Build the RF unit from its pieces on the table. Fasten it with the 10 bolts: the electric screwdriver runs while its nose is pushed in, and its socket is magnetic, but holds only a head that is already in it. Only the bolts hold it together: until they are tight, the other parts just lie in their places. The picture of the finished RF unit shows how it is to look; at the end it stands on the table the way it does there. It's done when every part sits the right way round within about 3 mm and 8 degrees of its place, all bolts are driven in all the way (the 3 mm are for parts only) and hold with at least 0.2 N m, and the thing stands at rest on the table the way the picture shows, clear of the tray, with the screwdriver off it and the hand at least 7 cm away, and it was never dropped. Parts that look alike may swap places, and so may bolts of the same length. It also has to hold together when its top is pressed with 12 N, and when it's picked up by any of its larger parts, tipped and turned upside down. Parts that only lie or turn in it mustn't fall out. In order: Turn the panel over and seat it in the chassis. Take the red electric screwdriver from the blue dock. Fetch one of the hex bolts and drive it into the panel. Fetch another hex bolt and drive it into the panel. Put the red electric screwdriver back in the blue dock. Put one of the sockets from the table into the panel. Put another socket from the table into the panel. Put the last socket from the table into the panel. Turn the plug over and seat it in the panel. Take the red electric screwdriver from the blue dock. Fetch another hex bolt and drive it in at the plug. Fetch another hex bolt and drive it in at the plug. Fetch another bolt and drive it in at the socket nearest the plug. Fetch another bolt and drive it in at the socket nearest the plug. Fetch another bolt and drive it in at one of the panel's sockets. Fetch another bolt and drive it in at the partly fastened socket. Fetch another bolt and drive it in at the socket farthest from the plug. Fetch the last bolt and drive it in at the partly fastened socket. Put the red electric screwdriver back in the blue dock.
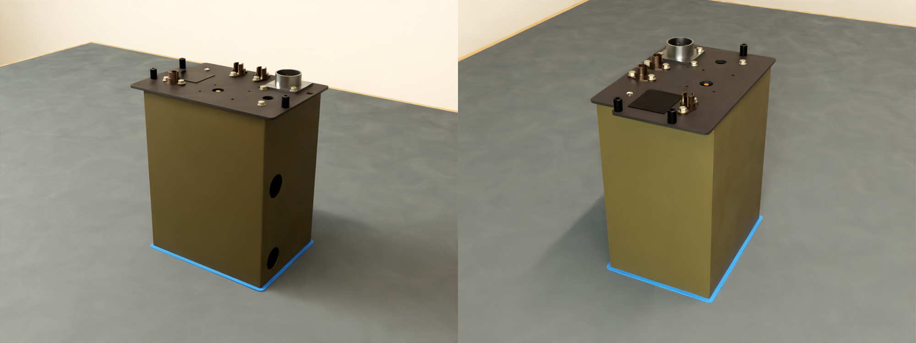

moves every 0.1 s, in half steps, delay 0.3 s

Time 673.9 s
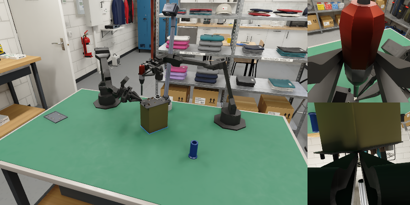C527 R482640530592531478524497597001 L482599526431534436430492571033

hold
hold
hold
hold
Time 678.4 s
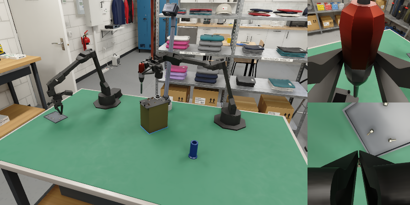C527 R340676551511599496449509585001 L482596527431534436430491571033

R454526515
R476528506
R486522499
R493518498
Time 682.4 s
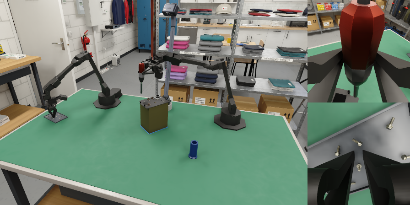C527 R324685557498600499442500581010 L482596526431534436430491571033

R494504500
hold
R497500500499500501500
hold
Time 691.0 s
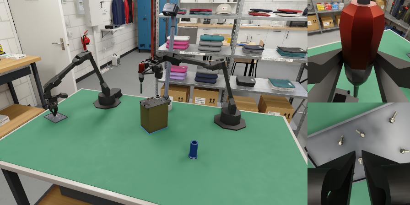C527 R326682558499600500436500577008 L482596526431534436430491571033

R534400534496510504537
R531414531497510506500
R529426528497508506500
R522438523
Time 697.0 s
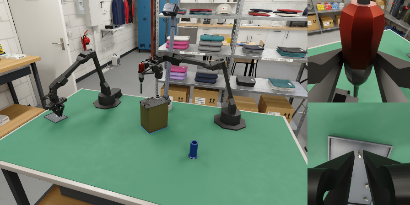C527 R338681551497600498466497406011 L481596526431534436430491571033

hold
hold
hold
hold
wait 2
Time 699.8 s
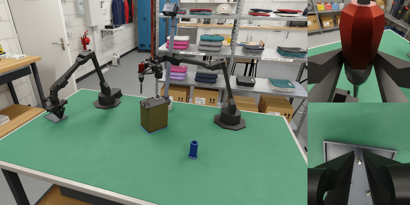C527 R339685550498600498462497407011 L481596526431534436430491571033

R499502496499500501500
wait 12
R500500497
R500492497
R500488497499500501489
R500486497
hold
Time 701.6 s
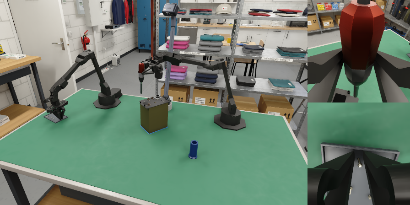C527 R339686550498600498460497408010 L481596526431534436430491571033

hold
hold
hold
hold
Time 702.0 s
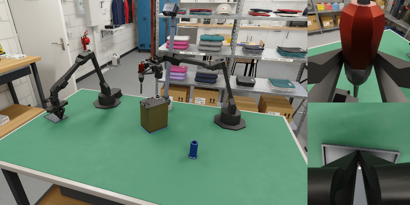C527 R339686550498600498460497408001 L481596526431534436430491571033

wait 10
R497486494499500501514
R497486494499500501507
hold
hold
hold
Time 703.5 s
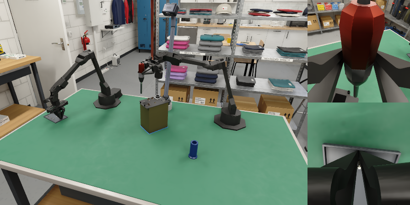C527 R339686551498600498460498408003 L481596526431534436430491571033

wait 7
R496484493
R497478494
R494478497
R489484500
R486486497
R483488494
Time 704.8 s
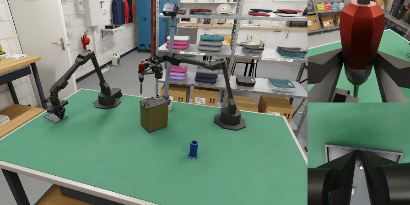C527 R339686551499600499460499408007 L481596526431534436430491571033

R483490491
R486492488
R486494488
hold
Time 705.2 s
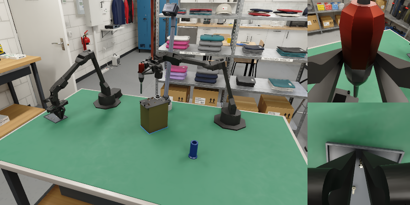C527 R339686552499600499460499408007 L481596526431534436430491571033

hold
hold
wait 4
R489490491
R489488491496500504493
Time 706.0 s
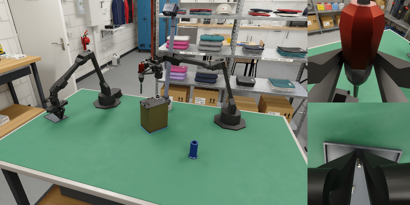C527 R339686551499600499460499408007 L481596526431534436430491571033

R489486491
hold
hold
hold
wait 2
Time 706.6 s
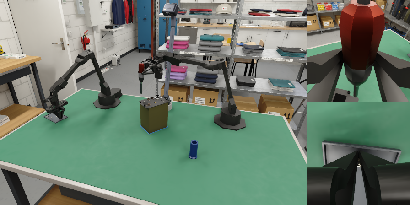C527 R338686551499600499460498408001 L481596526431534436430491571033

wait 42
R492482494
R492460491
R498436489496502504500 L510458496497500508500
R523420481493514498500
R556418472492528491500
R589428461492542483500
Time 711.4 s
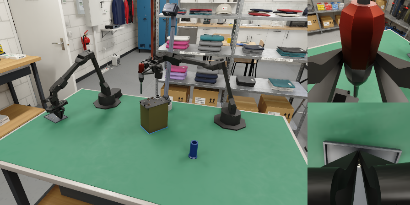C527 R339685551500600499460499408001 L481596526431534436430491571033

R612440456494550479500
R626450457495554474500
R632454460498554472500
R634456463500554470500
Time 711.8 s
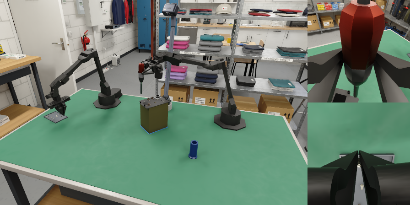C527 R347676548506600497445501417001 L481596526431534436430491571033

R634454465504554469500
R636454470505554468500
R637454474508552468500
R637452474511552468500
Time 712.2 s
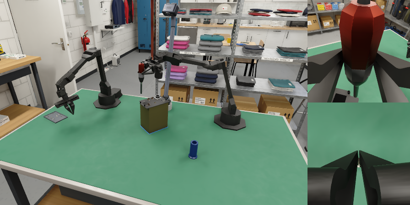C527 R368671542521598495423513438001 L481596526431534436430491571033

R638452475513552467500
R638450475514552465500
R638450478517552465500
R635448478518552464500
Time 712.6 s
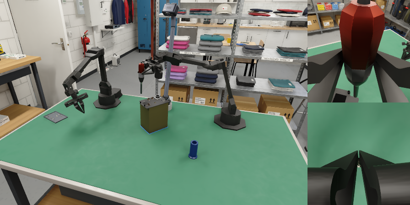C527 R389666539536593493412532466001 L481596526431534436430491571033

R635446478521552464500
R635444481524552461500
R635444484528552460500
R635444487531552457500
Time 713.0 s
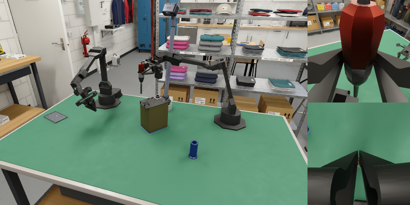C527 R410661535551586491414551499001 L481596526431534436430491571033

R633442488536552456500
R633438491540552455500
R633436491544552454500
R629440492550552454500
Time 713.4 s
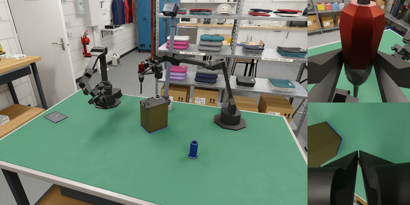C527 R430654533565575489431565534001 L481596526431534436430491571033

R623444492555550454500
R616446493558548454500
R611448493561546454500
R605452493562544456500
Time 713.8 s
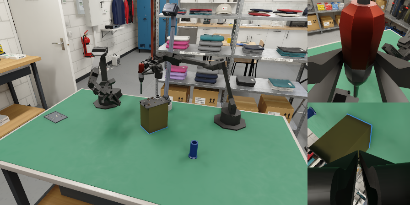C527 R451647531578561486463563569001 L481596526431534436430491571033

R598454494562542456500 L509456497
R586458496561538460500 L505456506497502503500
R575464499557534464500 L502456514496502501500
R562474499551528469500 L494454522
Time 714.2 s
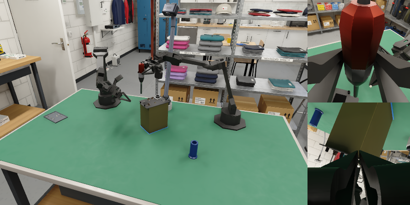C527 R467640531587547484497538592001 L481596526431534436430491571033

R551486502542522475500 L492456527498502510500
R535502503529514481500 L499452517
R521516502 L511450500499500514500
R511520500 L517454489
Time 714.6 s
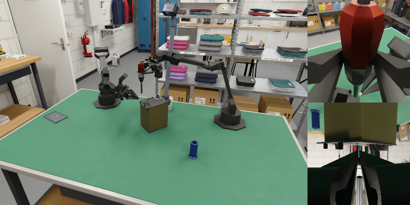C527 R479636530591536480519506598001 L481596527432535435430495571033

R506518500 L519462485
R504508499500502497500 L520464484498498513500
R503502500 L522456482
R503502503500500500500 L522448482
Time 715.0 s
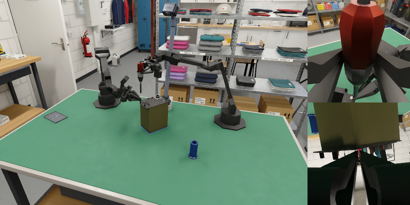C527 R482639531592533480523496597001 L480597529432535436430494571033

R503502503
hold
hold
hold
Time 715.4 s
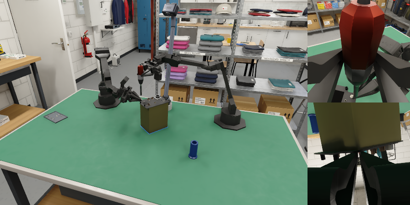C527 R482640530592532479524495597001 L480601529432535436430494571033

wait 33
L520438489
L520440492
L522444491
L522446485
L522448485
L522448488
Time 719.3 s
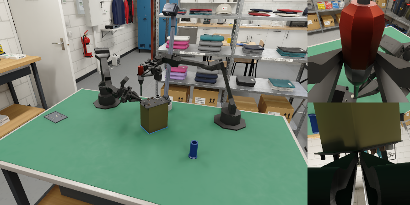C527 R482640530592532479524495597001 L480601528432535435430494571033

L522448485
L520448484
L519448482
L519446482
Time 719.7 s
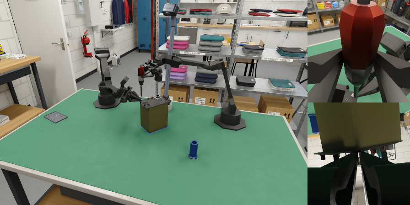C527 R482640530592532479524495597001 L481602528432535436430494571033

L519448485
L517452486
L517452486
L513452485
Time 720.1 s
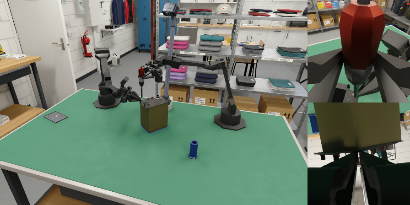C527 R482640530592532479524495597001 L481604527432535436430494571033

L513450482
L514448479
L513448482
L512452495
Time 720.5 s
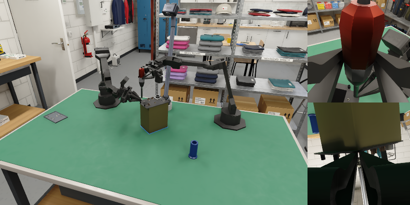C527 R482640530592532479524495597001 L482604527431534436430493571033

L511454498
L510454499
hold
hold
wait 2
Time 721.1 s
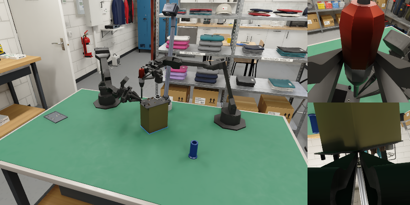C527 R482640530592532479524495597001 L482604526432534435429493570033

hold
hold
hold
hold
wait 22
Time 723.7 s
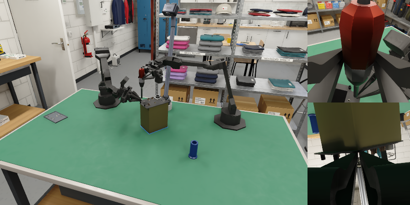C527 R482640530592532479524495597001 L482604526432534435429493570033

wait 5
L508456500
L511466503
L513476505
L514484503
L513492499
L510498496
L510500496
L507502496
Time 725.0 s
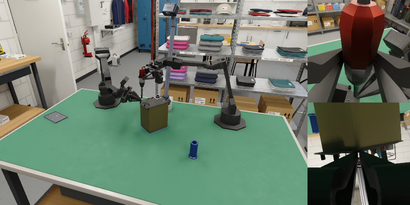C527 R482640530592532479524495597001 L483604526431532435429492570033

L507502496
L507504496
L506506497
hold
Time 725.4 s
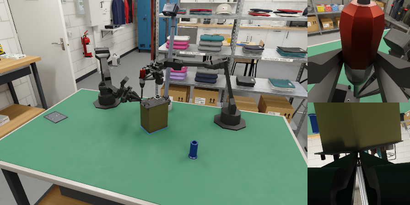C527 R482640530592532479524495597001 L483605526430531435430491571033

L501500499
L500488497
L499478496
L496468498
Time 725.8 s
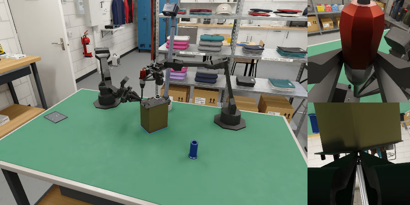C527 R482640530592532478524495597001 L483606526430530435430491571033

L494464508
R501484499497500497500 L504470499500500506500
hold
hold
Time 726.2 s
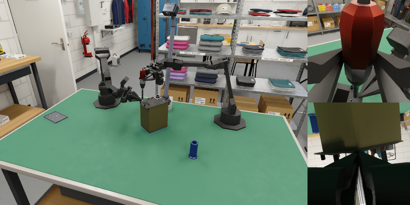C527 R482640530592532479524495597000 L483606525431532435429493570033

hold
hold
hold
hold
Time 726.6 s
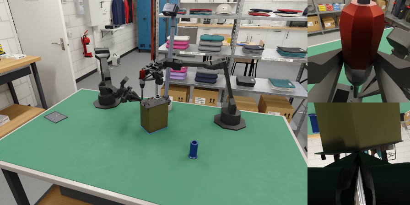C527 R482640530592532479524495597000 L483606525432532434429493570033

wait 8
R503484497
hold
hold
L508470500
hold
hold
hold
hold
hold
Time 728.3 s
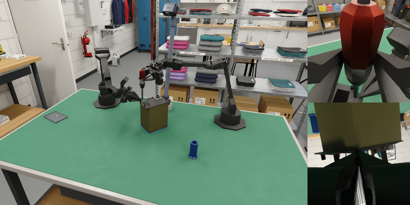C527 R482640530592532479524495597000 L483606525432532434429494570033

hold
hold
hold
hold
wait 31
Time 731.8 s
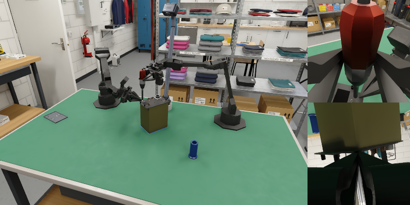C527 R482640530592532479524495597000 L483606525432532434429494570033

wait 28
R500480497 L506464500
R493460495493500495500 L504448496
R485436495490502493514 L502430493501502507500
R470428500490502493509 L500416492
R460432504492502494500 L500412489500500508500
R457446507 L502430487
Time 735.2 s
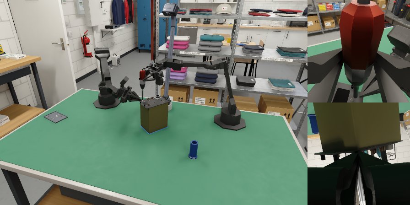C527 R482640531593532479524495597000 L483606525432533435429494571033

R461458508 L503444489
R474470508
R486476505
hold
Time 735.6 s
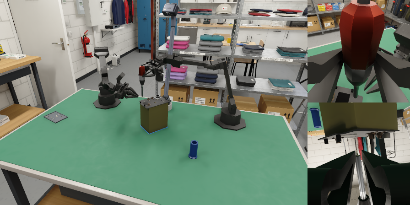C527 R476633531593530478524496597008 L482600525431534435430494571033

hold
R496480501
hold
hold
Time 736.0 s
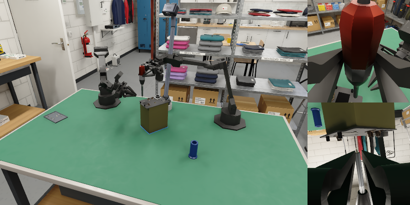C527 R474632532593530478524496597008 L482600525432534435430494571033

hold
hold
hold
hold
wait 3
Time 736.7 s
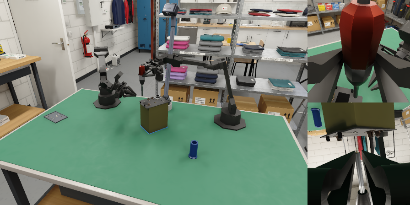C527 R474632532593530478524496597008 L482600525432534435430494571033

hold
hold
hold
hold
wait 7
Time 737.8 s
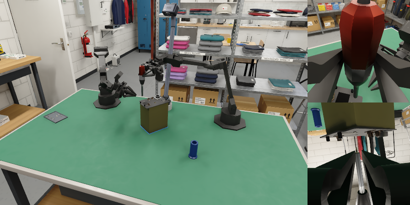C527 R474632532593530478524496597008 L482600525432534435430494571033

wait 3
R496480498 L507456493
R485486487496504501500 L521444505495502510500
R468496472495508507500 L540430520493504510500
R443512460498512515500 L561420536497506511500
R421526448499516523500 L582410553504506513500
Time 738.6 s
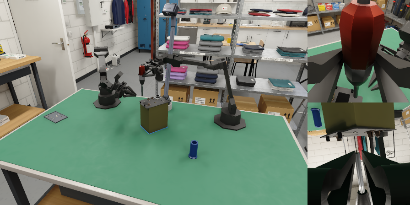C527 R474632532593530478524496597008 L482600525432534435430494571033

R400540445502518528500 L585418563511506517500
R386546445503518530500 L581438564515506516500
R377548450504520531500 L567458561508508514500
R373550454506520530500 L555468553498512510500
